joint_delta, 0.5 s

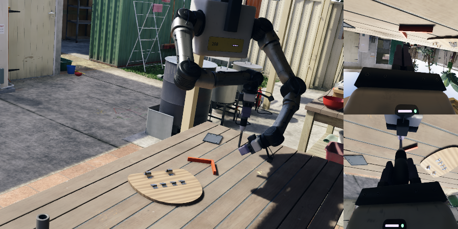R joints 56 19 -87 112 58 -94 32, 366 1 301, 0 0 -100, 85 -52 0, 31. L joints 46 16 -92 61 112 -64 -110, 380 14 112, -56 -51 -65, 68 -73 0, 2. Torso joints 569. Base. Camera 1803 -1072 801, -86 41 -30, 39 91 13

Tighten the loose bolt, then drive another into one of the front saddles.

R512500486500508511422469 L500500501500502498499501 B500500500
